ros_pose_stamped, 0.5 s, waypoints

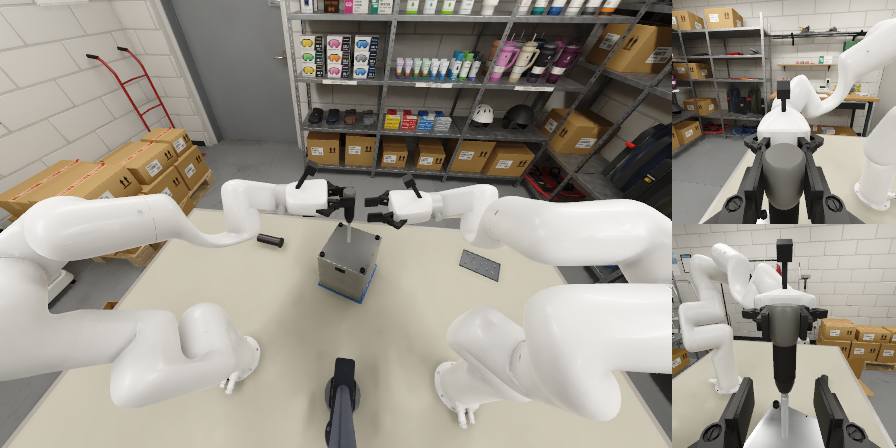R 391 -45 1135, -14 99 -5, 99 14 0, 55. L 380 36 1182, 14 -99 1, -99 -14 0, 34. Camera -81 9 1568, 68 8 -73, 11 -99 0
right_pose: {position: {x: 0.3907, y: -0.0454, z: 1.1354}, orientation: {x: -0.476, y: -0.549, z: -0.449, w: 0.521}}
right_gripper: {position: 0.0551}
left_pose: {position: {x: 0.3797, y: 0.0365, z: 1.1821}, orientation: {x: 0.529, y: -0.463, z: 0.537, w: 0.467}}
left_gripper: {position: 0.0336}

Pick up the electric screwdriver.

right_pose: {position: {x: 0.3822, y: 0.0203, z: 1.1337}, orientation: {x: -0.484, y: -0.558, z: -0.444, w: 0.508}}
left_pose: {position: {x: 0.3797, y: 0.0364, z: 1.1827}, orientation: {x: 0.529, y: -0.462, z: 0.537, w: 0.467}}
left_gripper: {position: 0.0198}
